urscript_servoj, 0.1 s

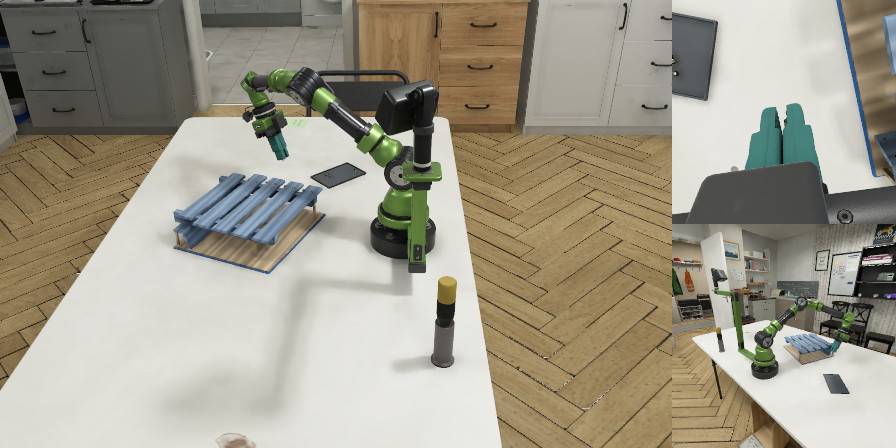R joints 12 50 -44 72 -11 110 117, 351 -275 118, -33 16 -93, 44 90 0, 6. Camera 27 1501 971, 8 -85 -52, -100 -8 -3
servoj([0.2015, 0.8765, -0.7749, 1.2526, -0.1979, 1.9125, 2.0336])
rq_move(239)

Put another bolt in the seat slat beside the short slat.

servoj([0.1103, 0.7432, -0.7378, 1.4084, -0.1405, 1.6568, 2.0218])
rq_move(255)
